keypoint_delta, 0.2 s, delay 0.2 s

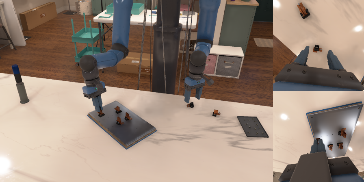R -179 670 947, 16 98 -16, 75 -1 66, 6. L 290 687 1059, 0 100 -1, -87 -1 -48, 62. Camera 747, 0 52 85, 100 0 0

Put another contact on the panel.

R500504500497500497504500503 L500500500500500500500500500
